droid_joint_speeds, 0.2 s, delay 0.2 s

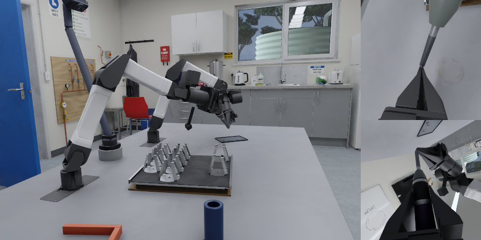R joints 50 26 91 -14 80 9, 418 189 187, 48 85 -22, -83 52 19, 33. L joints -19 21 98 52 52 71, 454 293 102, 31 -54 -78, -94 -6 -34, 1. Camera 672 -941 344, -34 93 -16, 94 34 -3

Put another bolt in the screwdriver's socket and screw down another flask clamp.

[0.00, 0.00, 0.00, 0.00, -0.03, -0.04, 0.69, 0.01, 0.01, -0.03, 0.06, 0.03, -0.03, 1.00]
